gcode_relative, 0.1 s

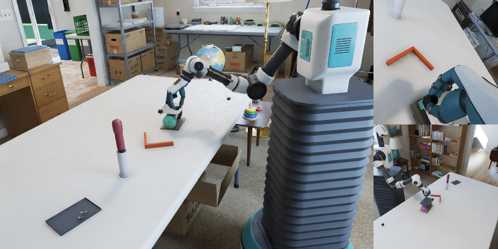R 570 -261 128, 1 -1 -100, 97 25 0, 14, tips 14 31 124, 23 58 125, 6 61 125, -10 43 56, -22 42 51. Base. Camera 646 1118 682, -8 -90 -43, -99 11 -4

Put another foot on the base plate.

G91 G1 X-0.4 Y0.6 Z-4.4 A0.0 B0.0 C0.0 S0.5
